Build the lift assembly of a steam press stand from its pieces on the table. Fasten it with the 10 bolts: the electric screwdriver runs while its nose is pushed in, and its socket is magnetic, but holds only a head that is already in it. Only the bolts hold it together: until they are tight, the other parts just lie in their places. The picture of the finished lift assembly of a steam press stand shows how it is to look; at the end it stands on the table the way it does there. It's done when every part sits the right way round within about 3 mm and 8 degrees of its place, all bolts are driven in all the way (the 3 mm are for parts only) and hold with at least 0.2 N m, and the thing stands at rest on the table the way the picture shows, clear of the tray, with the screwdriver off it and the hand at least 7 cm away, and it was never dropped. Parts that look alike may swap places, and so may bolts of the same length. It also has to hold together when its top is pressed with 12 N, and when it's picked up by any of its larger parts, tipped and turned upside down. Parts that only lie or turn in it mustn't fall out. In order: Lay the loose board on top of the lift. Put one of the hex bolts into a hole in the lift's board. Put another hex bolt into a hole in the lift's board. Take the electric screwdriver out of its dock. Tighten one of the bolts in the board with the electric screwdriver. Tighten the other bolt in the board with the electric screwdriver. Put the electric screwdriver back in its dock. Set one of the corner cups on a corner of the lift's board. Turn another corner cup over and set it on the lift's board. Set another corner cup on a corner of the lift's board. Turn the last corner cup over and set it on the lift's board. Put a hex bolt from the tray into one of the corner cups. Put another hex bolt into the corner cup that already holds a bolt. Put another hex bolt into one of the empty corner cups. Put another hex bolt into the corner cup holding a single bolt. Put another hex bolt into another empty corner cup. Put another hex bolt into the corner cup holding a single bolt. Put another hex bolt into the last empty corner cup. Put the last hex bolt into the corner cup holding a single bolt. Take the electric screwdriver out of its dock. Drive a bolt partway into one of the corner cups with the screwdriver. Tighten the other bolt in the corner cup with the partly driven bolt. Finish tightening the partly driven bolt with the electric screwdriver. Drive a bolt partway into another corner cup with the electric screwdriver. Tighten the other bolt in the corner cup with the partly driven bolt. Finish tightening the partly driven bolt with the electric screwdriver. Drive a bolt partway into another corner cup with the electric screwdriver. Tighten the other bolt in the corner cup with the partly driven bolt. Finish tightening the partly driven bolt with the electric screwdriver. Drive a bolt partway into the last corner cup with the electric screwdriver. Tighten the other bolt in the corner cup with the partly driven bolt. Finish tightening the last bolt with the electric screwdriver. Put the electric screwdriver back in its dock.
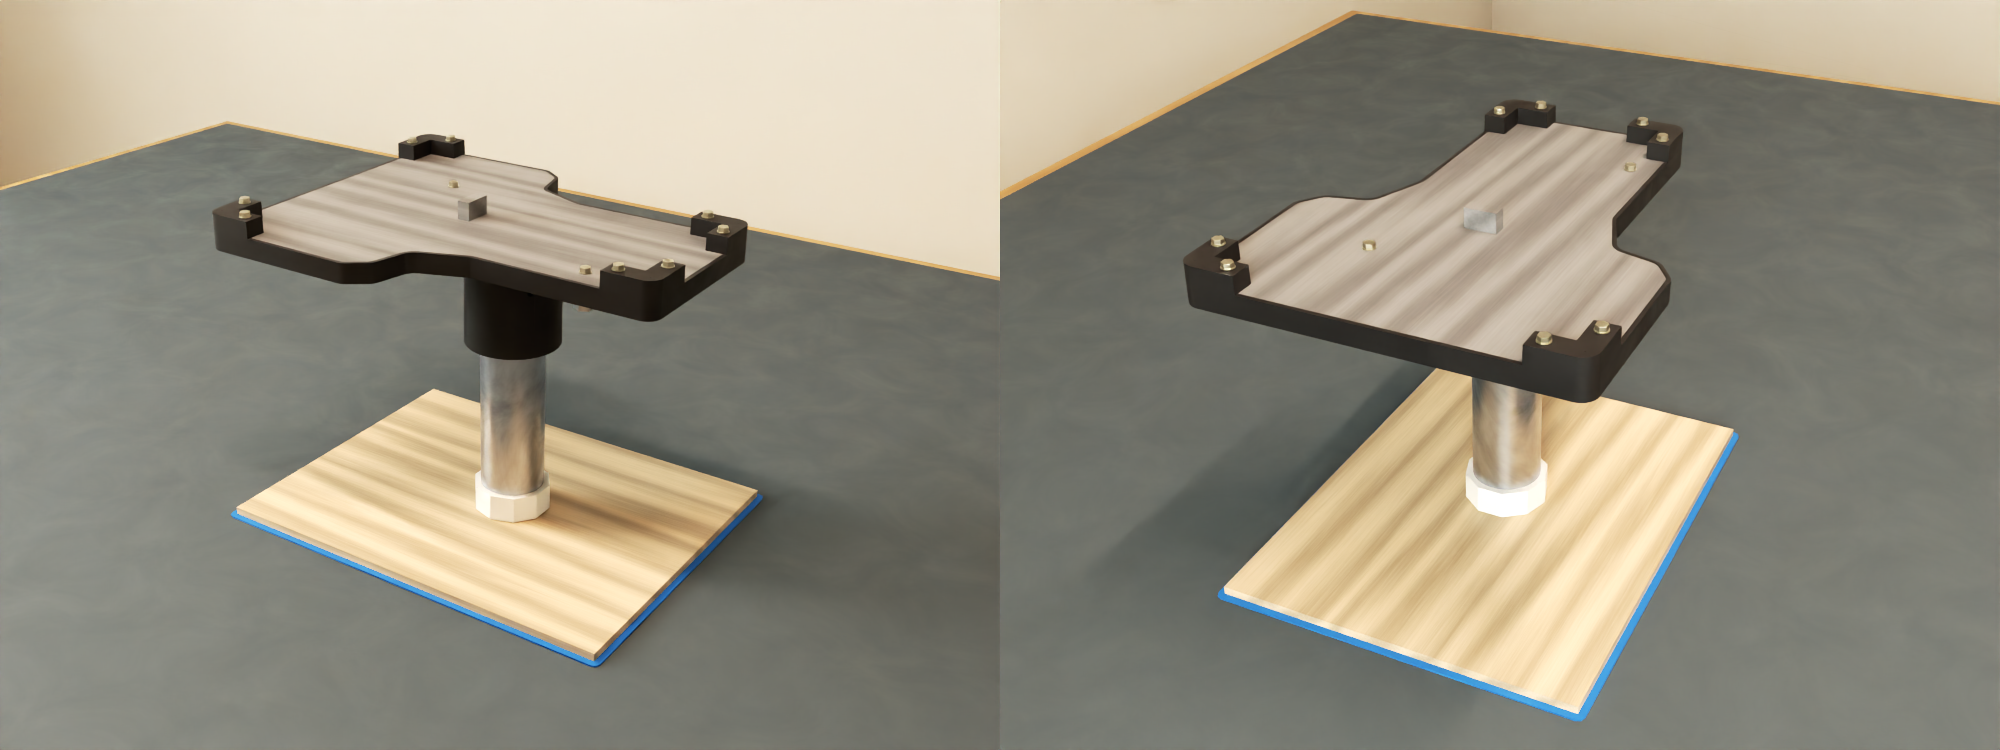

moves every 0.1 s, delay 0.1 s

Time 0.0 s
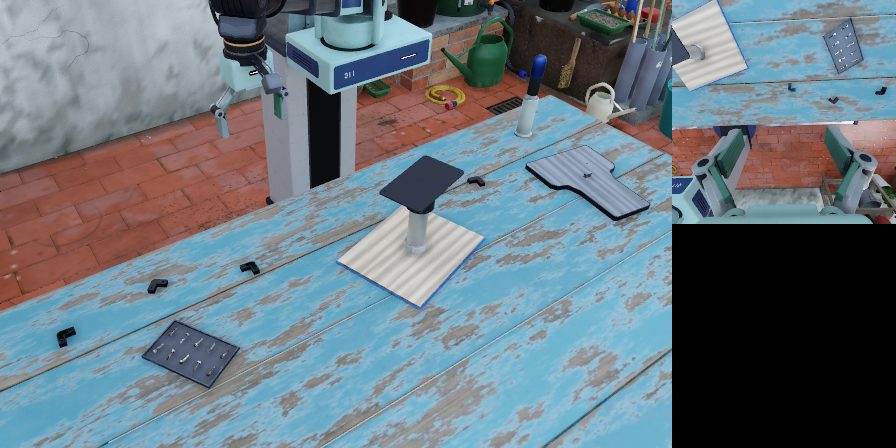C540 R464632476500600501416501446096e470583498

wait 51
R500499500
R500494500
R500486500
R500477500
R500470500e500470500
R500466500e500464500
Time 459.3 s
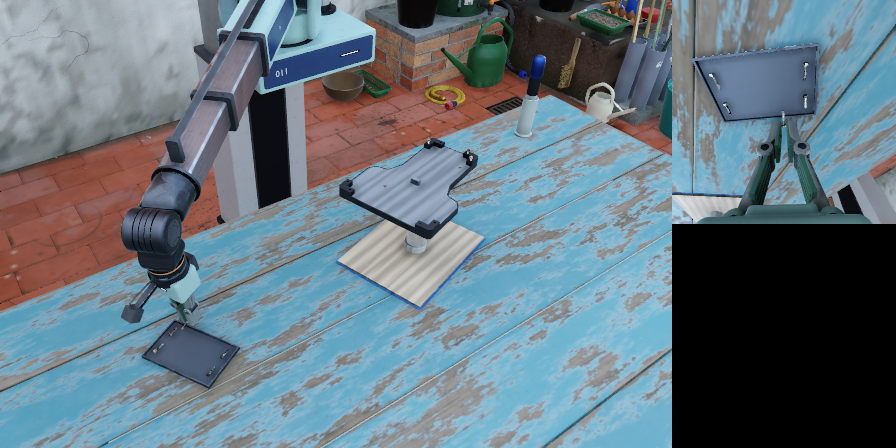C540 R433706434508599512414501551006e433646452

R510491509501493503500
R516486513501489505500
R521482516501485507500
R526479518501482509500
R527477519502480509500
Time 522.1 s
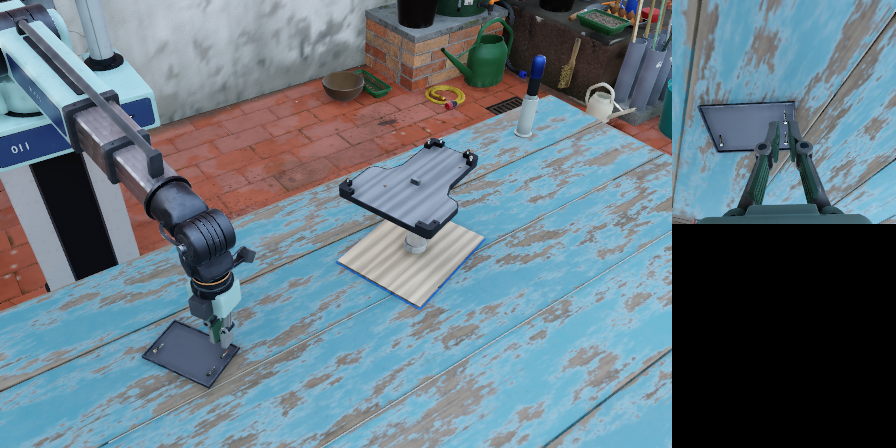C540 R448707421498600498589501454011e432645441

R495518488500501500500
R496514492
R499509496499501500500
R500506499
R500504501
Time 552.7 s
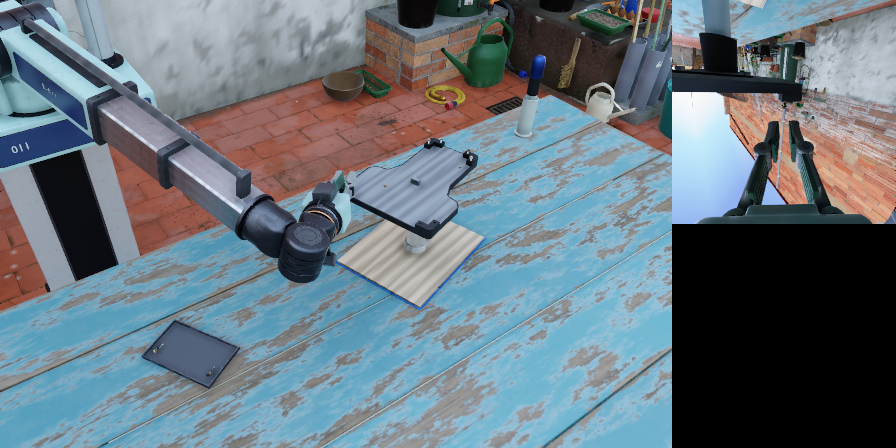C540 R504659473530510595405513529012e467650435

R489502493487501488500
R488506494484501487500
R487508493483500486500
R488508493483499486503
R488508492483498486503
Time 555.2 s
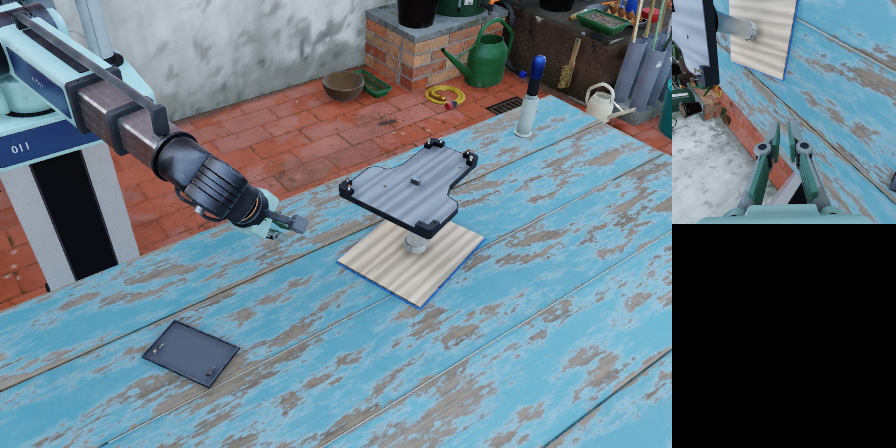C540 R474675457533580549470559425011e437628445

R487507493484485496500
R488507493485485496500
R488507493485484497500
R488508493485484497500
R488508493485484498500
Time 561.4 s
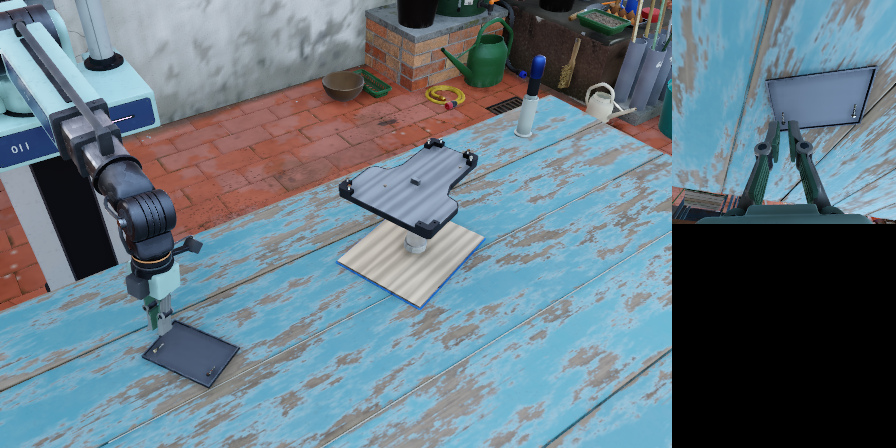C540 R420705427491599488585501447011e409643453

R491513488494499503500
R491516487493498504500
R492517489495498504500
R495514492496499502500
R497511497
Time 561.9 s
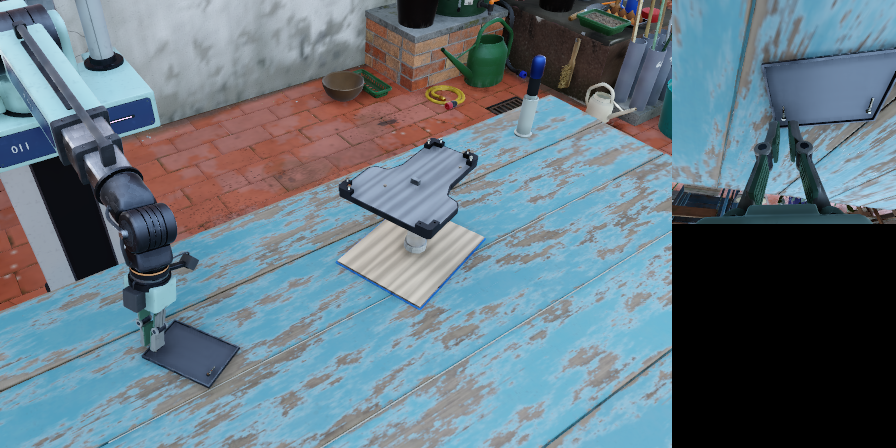C540 R416711422487597480586501449011e409649453

R499507500
hold
R501501500
R501500500500499500500
R502500499500496500500
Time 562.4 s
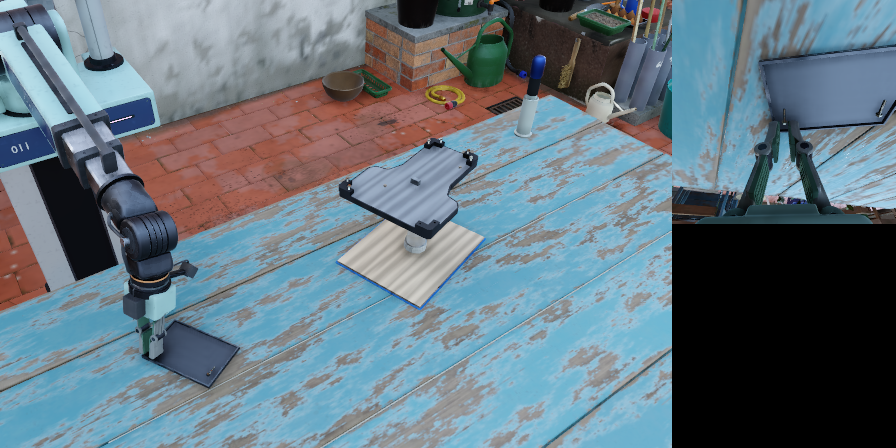C540 R416714422486597478586500449011e408652453

R503501499500492500500
R504501498500488500500
R504501498500485500500
R504501498500485500500
R503501499500489500500
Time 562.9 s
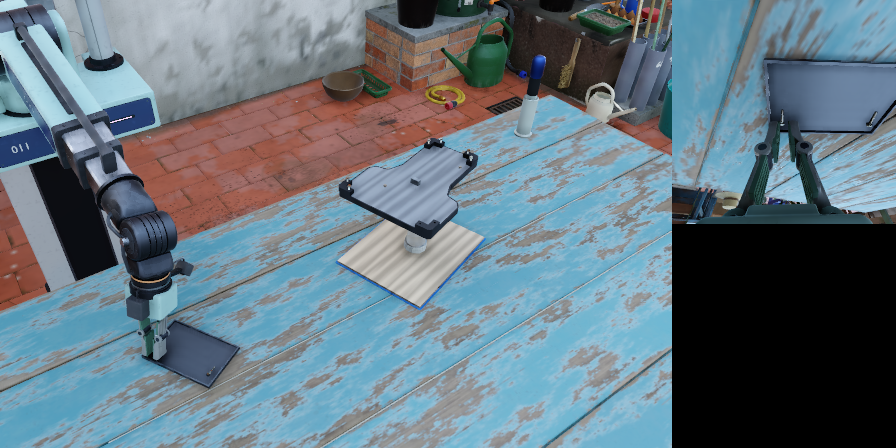C540 R417714421490597476593501463011e408652453

R501500499500494500500
R500500500
R499501500500499500500
R499502500
R499503500
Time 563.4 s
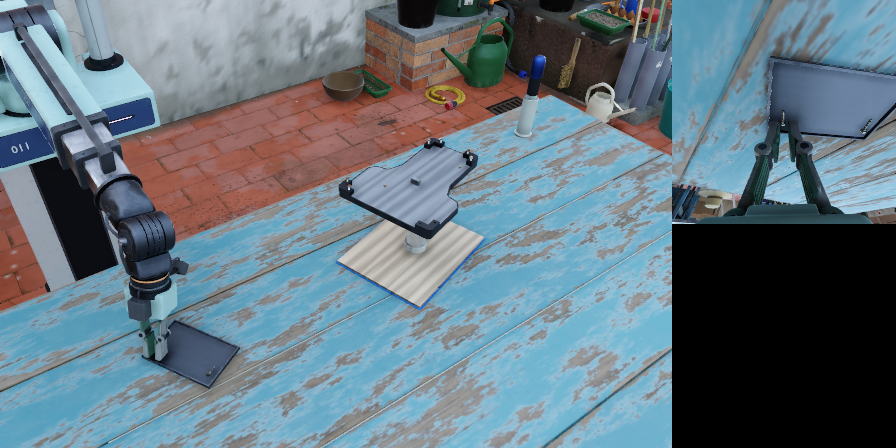C540 R418714420492597475596501471011e407652454

hold
hold
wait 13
R499501500500500500495
R499501500500500500495
R499501500500500500495
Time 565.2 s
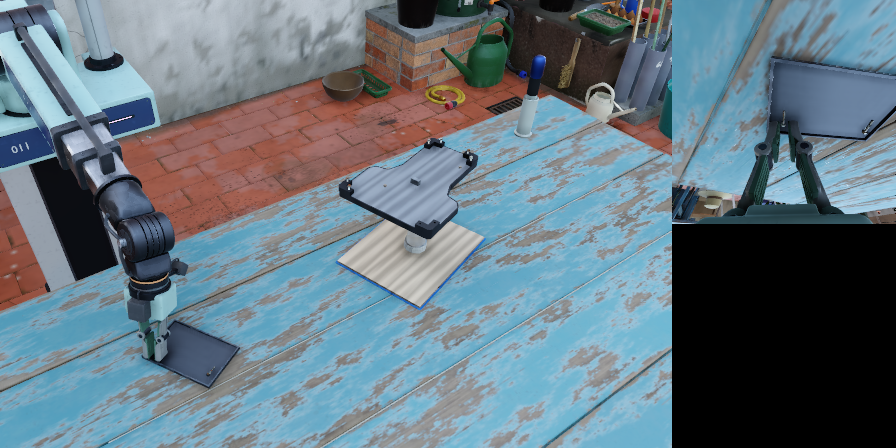C540 R417715420492597475596500471006e407652454

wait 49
R501500501
R501495501
R502488501
R503482502
R505480504
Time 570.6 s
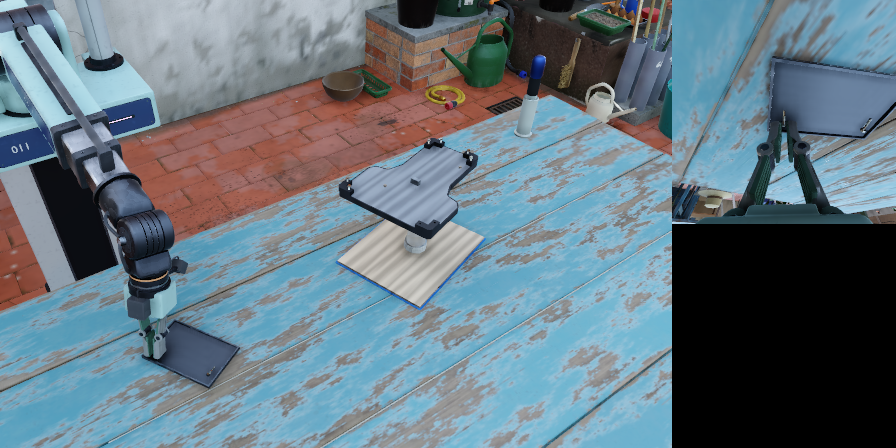C540 R417713421492597475596500471006e407651454

R504484504
R502491502
R501496500
hold
hold
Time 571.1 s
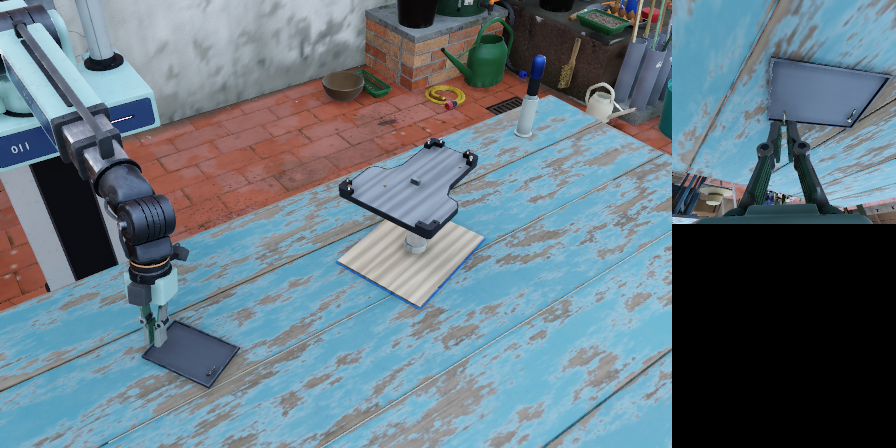C540 R419707422492597475596500471006e408646455

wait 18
R501499500
R506497501500502498500
R513495502501505496500
R524491505502508494500
R534487507504512491500
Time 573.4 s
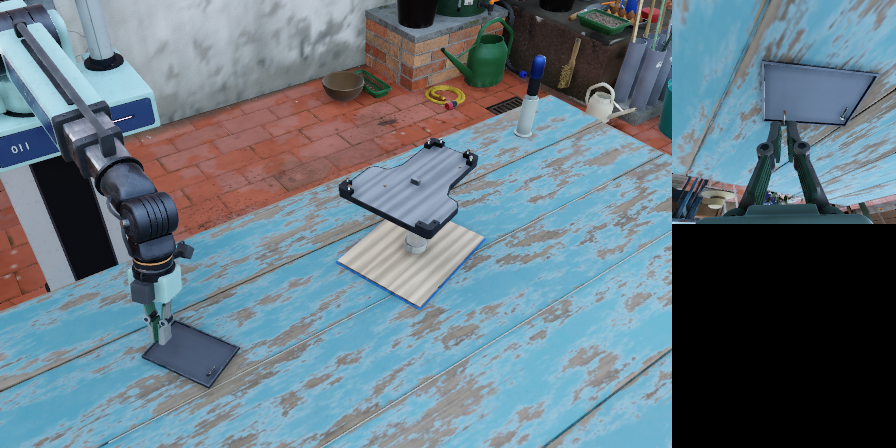C540 R422705422494597476595498467006e409645455

R543483510505514489500
R548482511506516488500
R550482512507517488500
R550482513509517488500
R548481513510517488500
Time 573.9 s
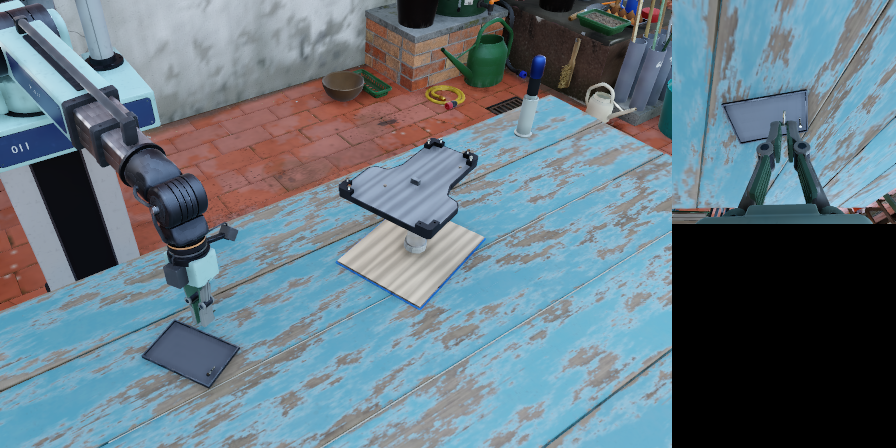C540 R442698427506599484583486445006e420638454

R548480512510517488500
R548479511511517489500
R550479511512517490500
R549480511513517492500
R547482511514517493500
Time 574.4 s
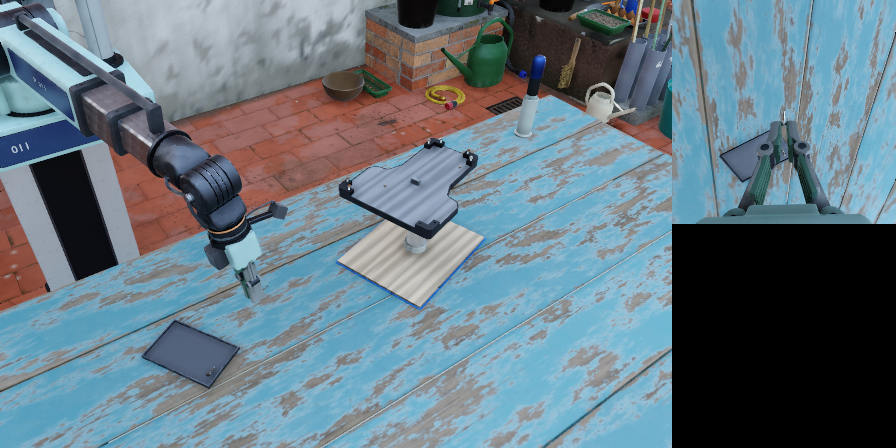C540 R465688433520598497562485423006e433631452

R542485510514516493500
R536488508514516494500
R528490507515517495500
R522491506515517497500
R518492505515517498500
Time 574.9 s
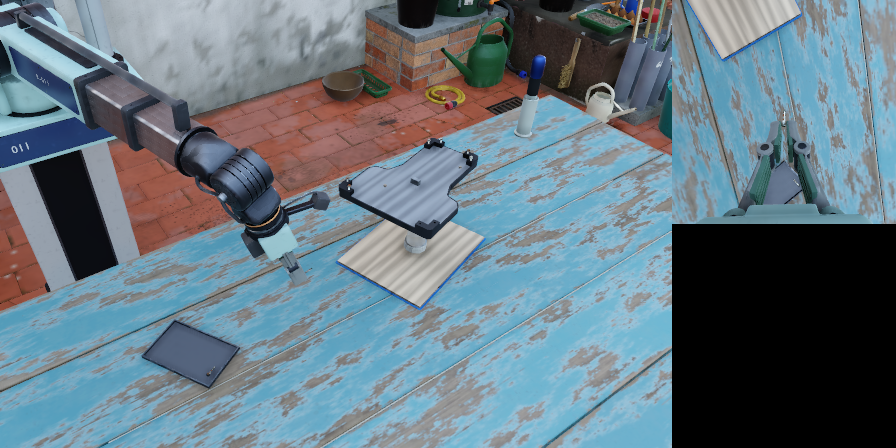C540 R482682437530594512537500407006e446627447

R516493505516516498500
R515493505516516499500
R514493504516516499500
R514493504516516500500
R514494504517515500500
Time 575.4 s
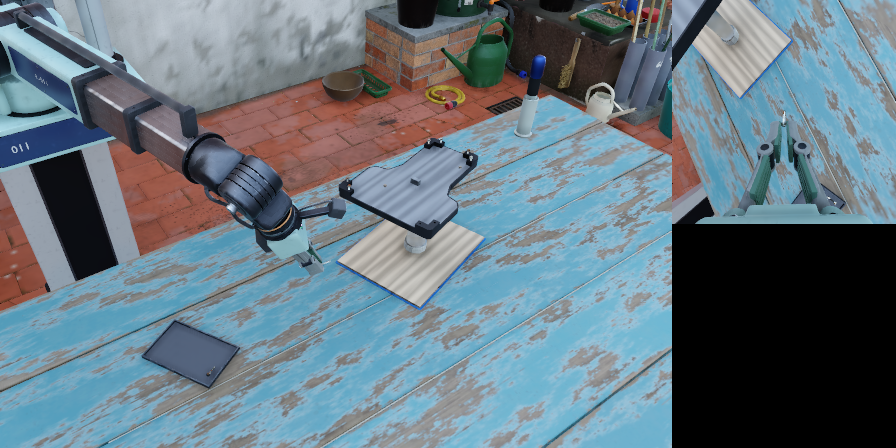C540 R490678440537589526512523403006e450627442

R515494504517515501500
R515494504517515502500
R515493504517514502500
R515493503518514502500
R515493503518514503500
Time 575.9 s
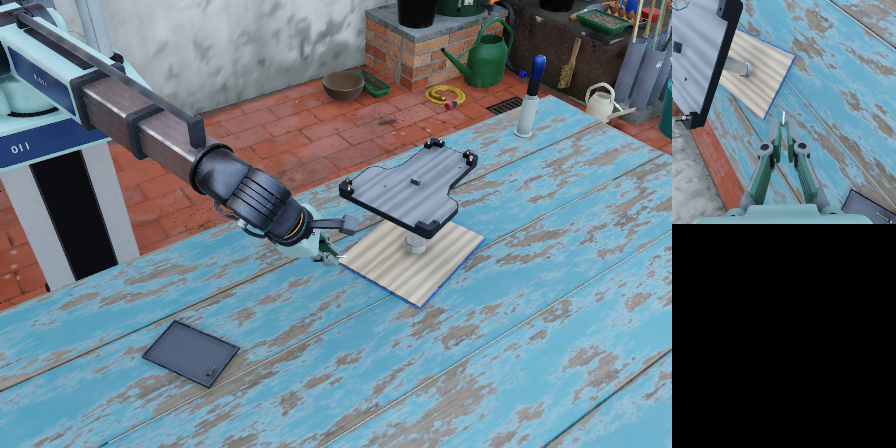C540 R497675442543581540489548413006e453628436

R515493504519513503500
R515493505519512504500
R515493505519512504500
R515494504519512505500
R515494504519511505500
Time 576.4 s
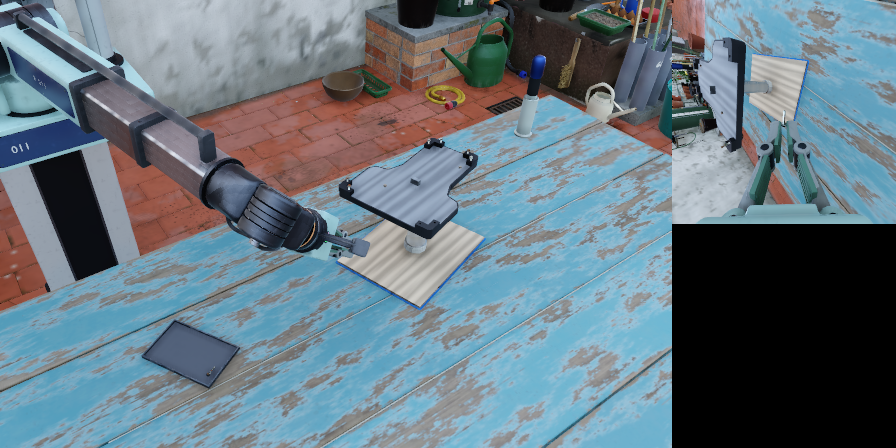C540 R504672443548570553470570435006e457630430

R515494504519510506500
R515494504519510506500
R515493504519509507500
R515493504520509507500
R515493503520508507500
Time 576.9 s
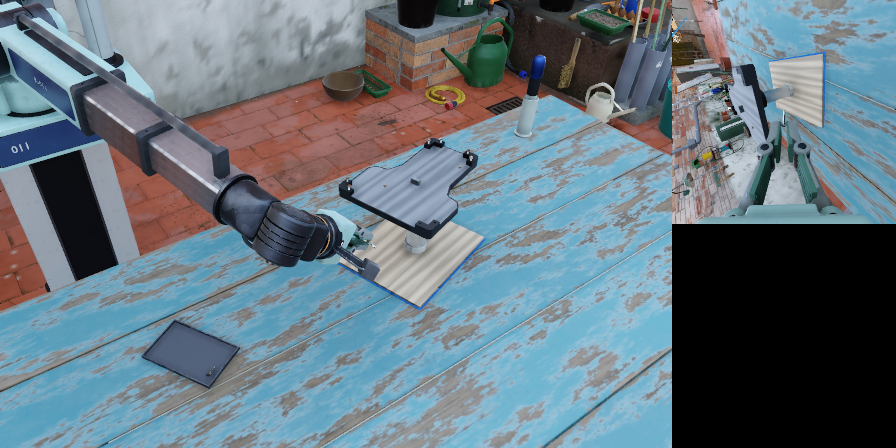C540 R511669445551557564454581464006e462634426

R515493503520508508500
R516494503520507508500
R517494504520506508500
R516494504520505509500
R515492504520505509500
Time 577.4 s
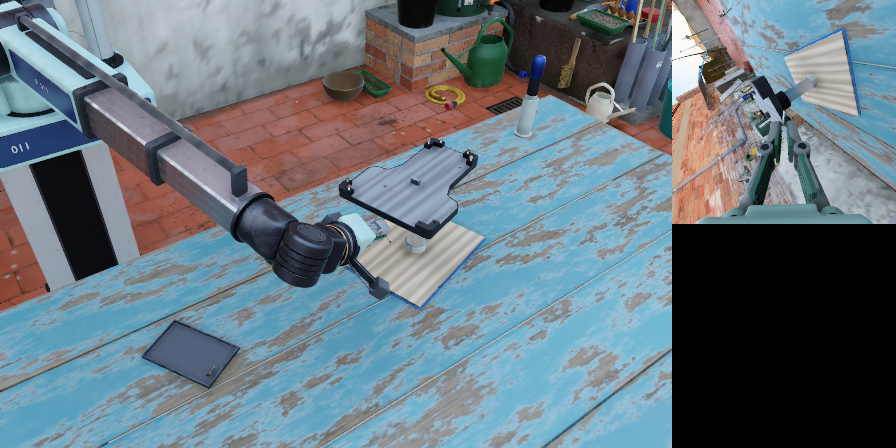C540 R518666446553542574441581497006e469639421

R515491504520505509500
R515492505520504510500
R515493505520503510500
R515493505520502510500
R516493504520501510500
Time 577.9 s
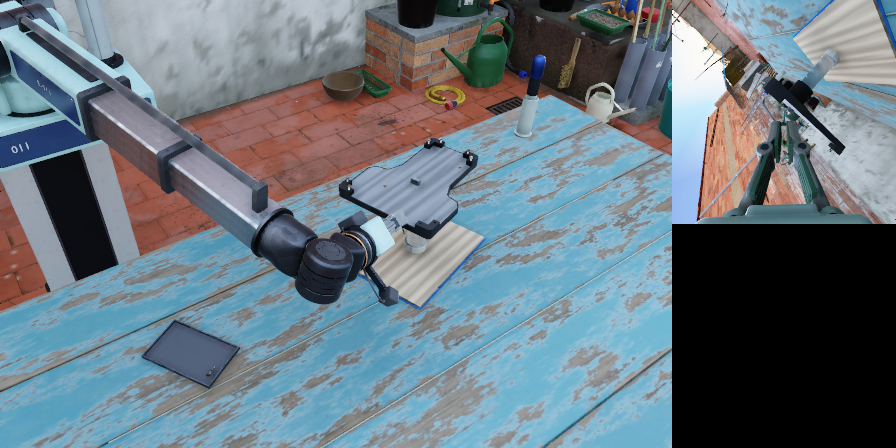C540 R526662448552525581430567525006e476644419

R516494504520500511500
R517495504520500511500
R516494505520499511500
R516493504520498511500
R517493503520498511500
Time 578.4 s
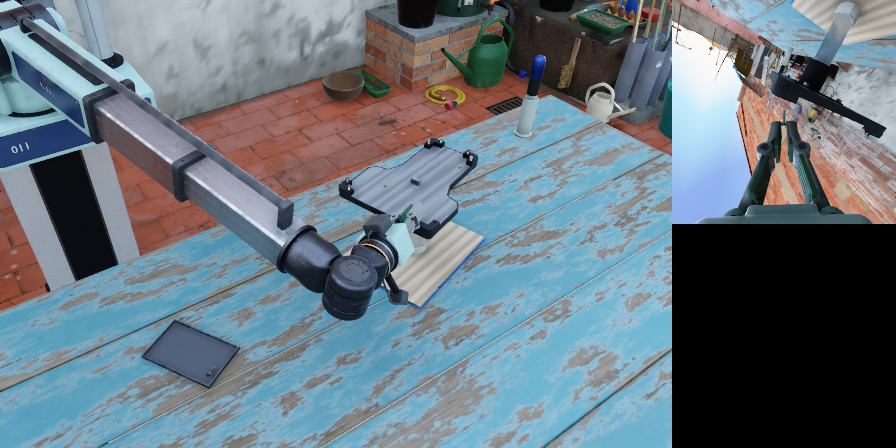C540 R533659450549507587420542542006e485651417

R516493503519497511500
R515493503519496511500
R513496503517496510500
R512500502514496509500
R509505501510497507500
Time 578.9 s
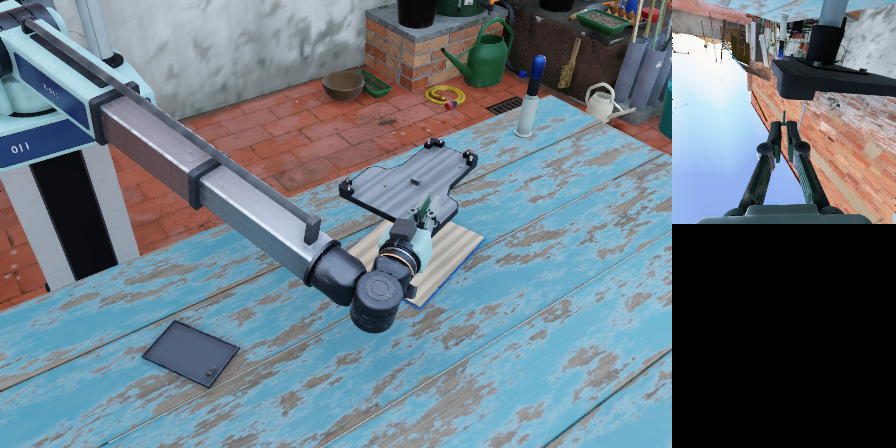C540 R540657451545490589412515546006e494657416

R506509500507498504500
R502510500
R500508500
R500505500
R500503500
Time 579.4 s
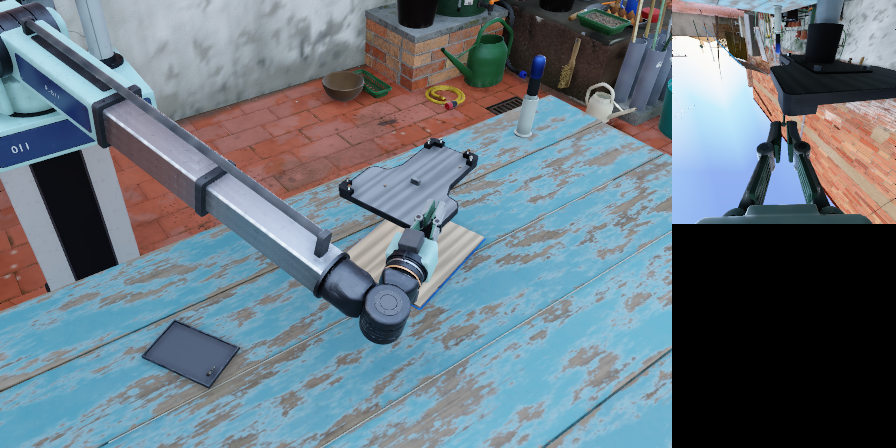C540 R542660451543484589411506545006e497664416

R500502500
hold
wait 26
R500501500499500499500
R499501500498500497500
R499502500498500496500
